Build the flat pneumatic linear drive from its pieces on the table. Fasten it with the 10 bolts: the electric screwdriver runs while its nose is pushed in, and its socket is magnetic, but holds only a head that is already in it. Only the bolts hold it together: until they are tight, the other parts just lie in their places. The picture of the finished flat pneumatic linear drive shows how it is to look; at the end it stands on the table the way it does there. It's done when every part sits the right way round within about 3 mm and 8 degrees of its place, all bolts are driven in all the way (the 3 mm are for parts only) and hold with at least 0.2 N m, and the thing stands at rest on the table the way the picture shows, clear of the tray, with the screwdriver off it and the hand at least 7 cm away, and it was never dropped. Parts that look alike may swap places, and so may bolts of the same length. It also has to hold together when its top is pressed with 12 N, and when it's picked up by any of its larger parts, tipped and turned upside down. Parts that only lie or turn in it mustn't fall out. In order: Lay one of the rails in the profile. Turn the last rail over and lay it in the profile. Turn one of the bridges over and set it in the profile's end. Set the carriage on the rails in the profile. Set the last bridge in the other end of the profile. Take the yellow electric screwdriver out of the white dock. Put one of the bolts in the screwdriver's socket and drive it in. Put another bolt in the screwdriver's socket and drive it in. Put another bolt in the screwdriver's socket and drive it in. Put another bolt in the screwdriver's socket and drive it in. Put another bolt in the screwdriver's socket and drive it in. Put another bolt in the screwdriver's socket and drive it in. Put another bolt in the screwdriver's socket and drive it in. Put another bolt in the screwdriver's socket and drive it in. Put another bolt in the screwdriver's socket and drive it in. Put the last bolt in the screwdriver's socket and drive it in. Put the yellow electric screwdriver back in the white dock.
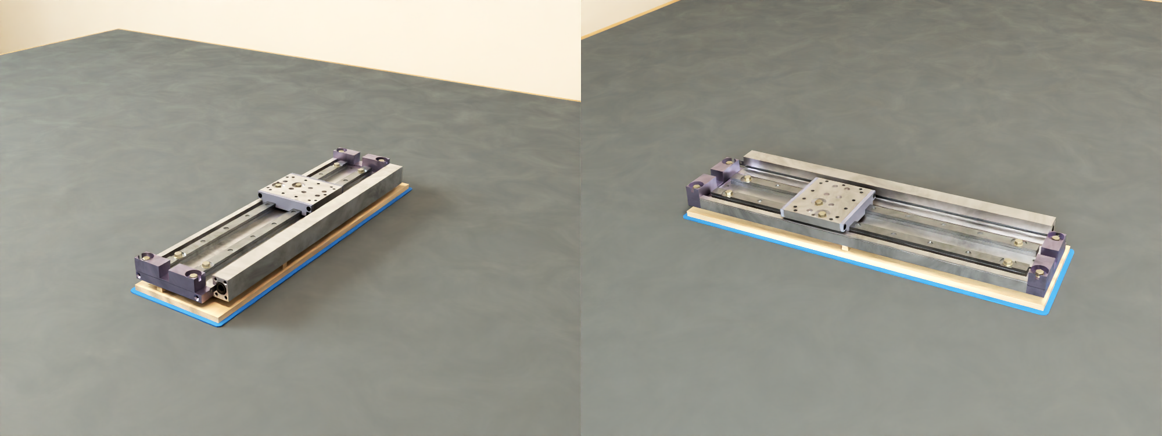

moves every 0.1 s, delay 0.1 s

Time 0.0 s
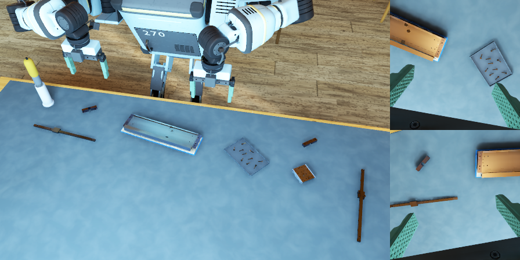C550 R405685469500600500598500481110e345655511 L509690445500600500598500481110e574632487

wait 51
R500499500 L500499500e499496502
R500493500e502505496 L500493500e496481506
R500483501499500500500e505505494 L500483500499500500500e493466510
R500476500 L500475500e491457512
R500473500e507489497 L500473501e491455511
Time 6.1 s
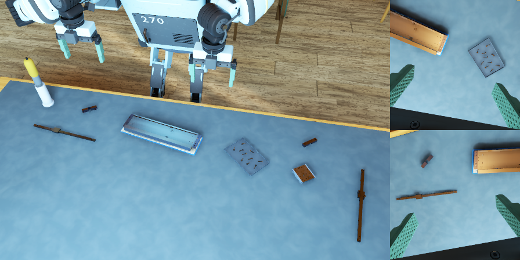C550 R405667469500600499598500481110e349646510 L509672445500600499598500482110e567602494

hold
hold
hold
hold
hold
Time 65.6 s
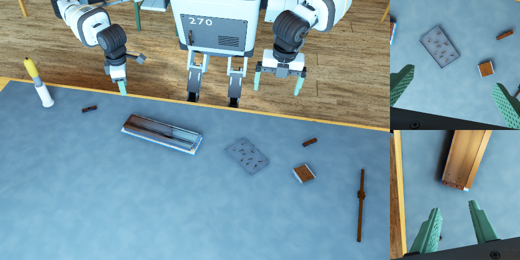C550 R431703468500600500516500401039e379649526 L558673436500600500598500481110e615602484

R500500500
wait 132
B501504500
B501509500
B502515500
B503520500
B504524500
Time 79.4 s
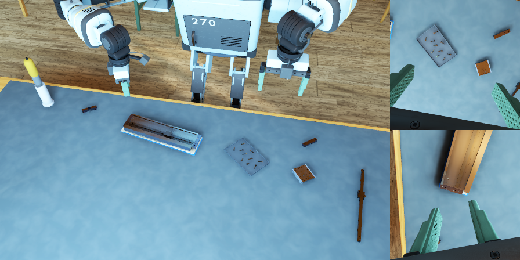C550 R435703467500600500516500401039e382649524 L562673434500600500598500481110e619602483

B505528500
B505532500
B505534499
B506535499
B506537500
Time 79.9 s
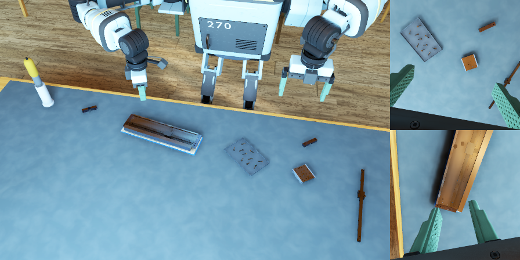C550 R451703461500600500516500401039e397649519 L578673428500600500598500481110e633602478

B506537500
B505535500
B505533500
B505530500
B504527500
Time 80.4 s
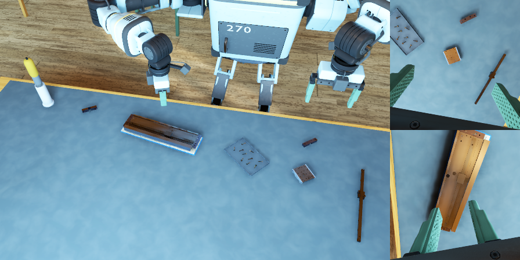C550 R469703455500600500516500401039e415649513 L596673422500600500598500481110e652602471

B503522500
B503517500
B502512499
B501507499
hold
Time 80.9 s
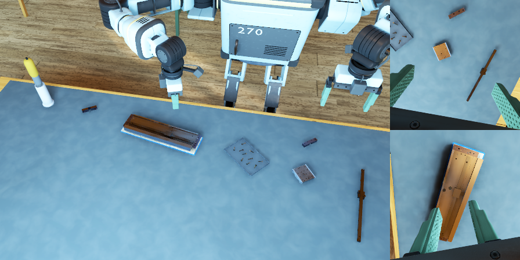C550 R478703451500600500516500401039e427649509 L605673418500600500598500481110e663602467

hold
hold
hold
hold
hold
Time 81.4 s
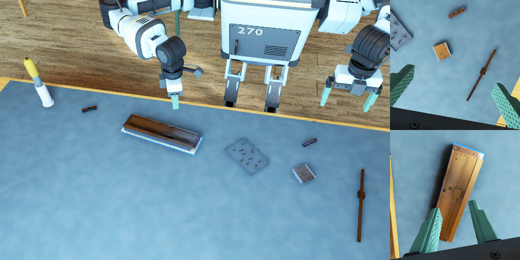C550 R478703452500600500516500401039e426649509 L605673418500600500598500481110e663602467

hold
hold
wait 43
L502500498499499500500
L505500495498499501500
L508501491496498501500
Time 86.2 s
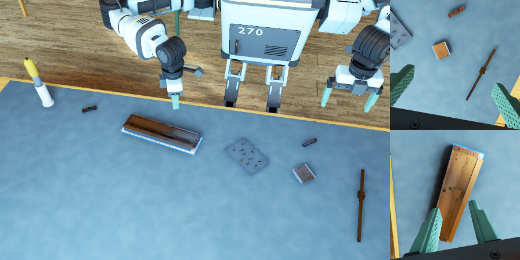C550 R478703452500600500516500401039e427649509 L606673418500600499598500482110e663602467

L511502487495496501500
L515501484493495502500
L519501481491495503500e513501509
L524501478490494503500
L528501476488494503500
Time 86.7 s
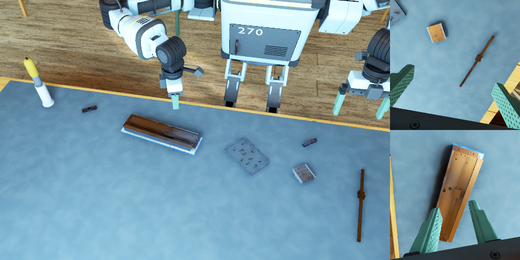C550 R478703452500600500516500401039e427649509 L615674408496599484600502491110e670603471

L531502474487493503500e519504513
L534502473486493504500
L536502474485494504500e521507515
L539504475485494504500
L540504476484494505500e523513518
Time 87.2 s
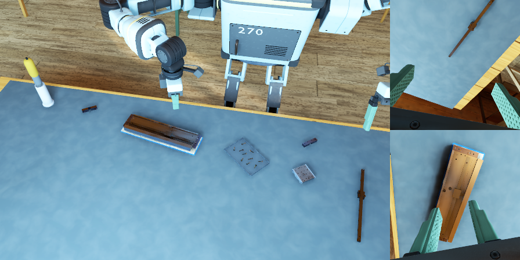C550 R478703452500600500516500401039e427649509 L634675395493591459600508501110e681607479

L540506478484495506500e524515519
L538507482484496506500e525518519
L535508485483498507500e525521519
L531513488483500507500e524526519
L526514491484502507500e522529519
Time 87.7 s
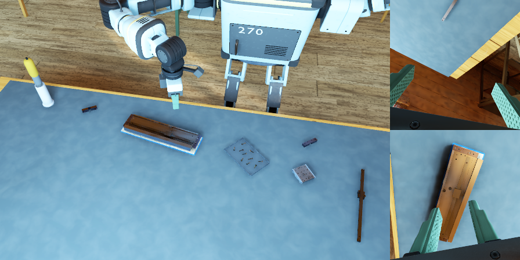C550 R478703452500600500516500401039e427649509 L654680386486573433598521502110e694618489

L521515494484504507500e521532518
L514514496483506507500e519534517
L508512498482509505500e517536516
L503512499481511503500e514539514
L499507498480513500500
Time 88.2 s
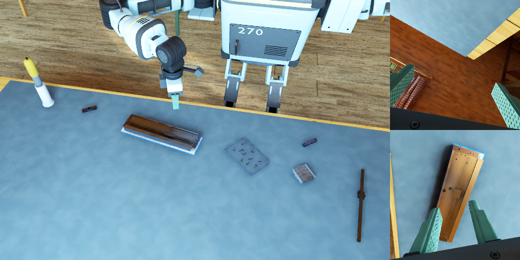C550 R478703451500600500516500401039e427649509 L661687384469546417594528480110e703636498

L495506498480514496500
L492501497479515493500
L490503497478515490500
L488505497478516487500
L483507498478517484500e496534494
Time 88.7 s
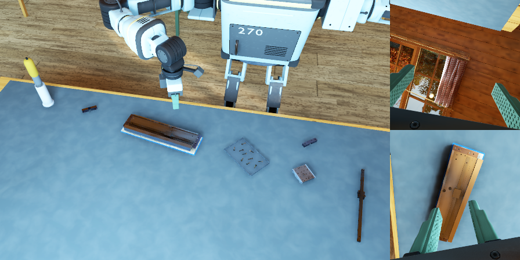C550 R478703452500600500516500401039e426649509 L657689383451521415587504451110e705651500

L477509499478519482500
L471512500478520481500
L468519503480520481500e490525483
L466519505480521481500
L463522507481522480500
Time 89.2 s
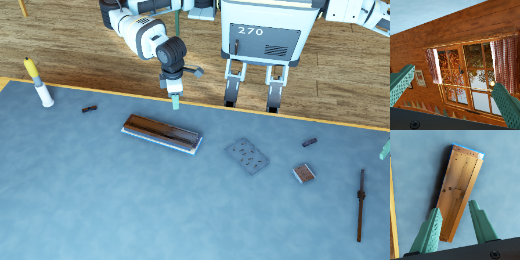C550 R478703452500600500516500401039e427649509 L641697383426512434553450431110e700670492

L462525508482523479500e484515477
L462528509483524478500
L464529509484525478500
L467531510485525478500e481506473
L472529510486525477500
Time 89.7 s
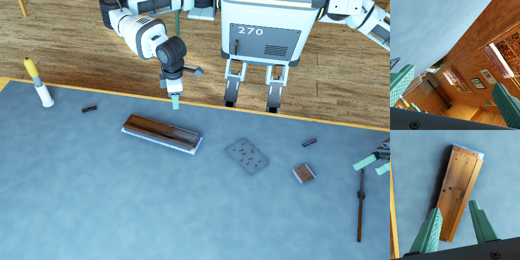C550 R478703451500600500516500401039e427649509 L621712388411530466495419441110e691676478

L478528509487525477500
L484527506488524477500
L490526504489523477500e480493475
L496522502490522476500
L502518499491521476500
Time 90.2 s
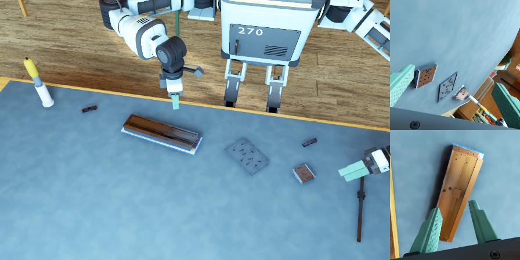C550 R478703451500600500516500401039e427649509 L613725391420560493444422471110e682675467

L506515496492520477500
L510511494492518478500
L514506492493517479500
L516502490494515479500e483483484
L517499489495513480500
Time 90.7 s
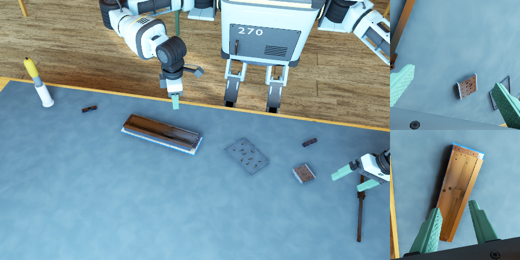C550 R478703452500600500516500401039e427649509 L618731388451587506413451505110e673670457

L518495488495512481500
L518493489496510482500
L517491489496508484500
L515490489497507486500
L513490490498506488500
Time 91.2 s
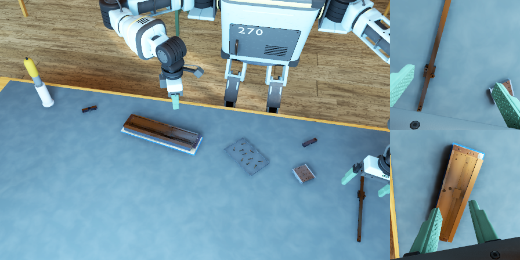C550 R478703452500600500516500401039e427649509 L628728382484599505405483526110e666662450

L512491492498504489500
L510493494498503491500
L507493495499502494500
L504496497499502496500
L502498499
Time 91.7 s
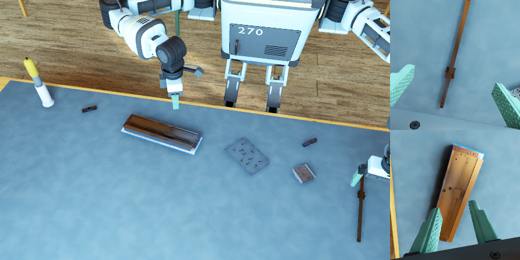C550 R478703452500600500516500401039e427649509 L633723378500600503405499532110e662658448

hold
hold
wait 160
L500500500500500500460
L500503499500500500460
L500508500500500500460
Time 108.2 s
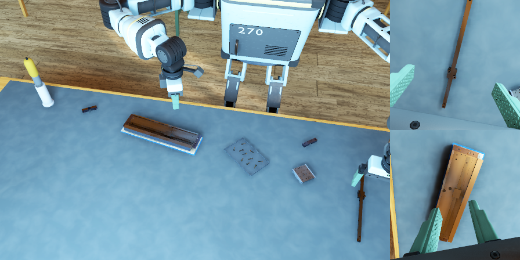C550 R478703452500600500516500401039e427649509 L633723378501600502406500533099e661658448

L500515501500500500460
L500521501500500500460
L500527501500500500461
L500530500
L501529499
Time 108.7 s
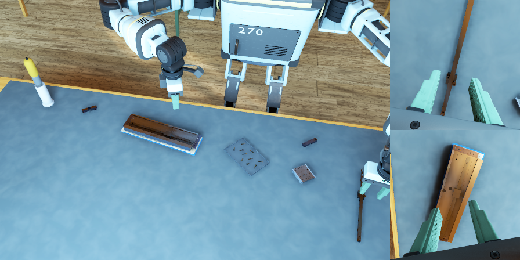C550 R478703452500600500516500401039e427649509 L633734379501600503406500533027e660663448

L501525499
L501517499
L500511500
L500505500
hold
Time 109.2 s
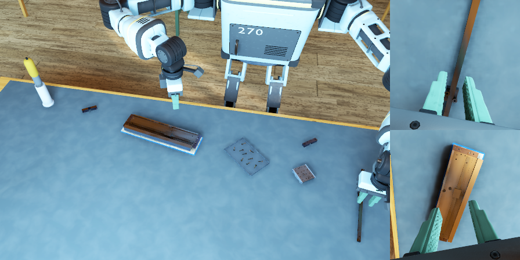C550 R478703451500600500516500401039e427649509 L634743378501600502406500533024e657667447

hold
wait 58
L499502500
L499504500
L498508500
L498510500
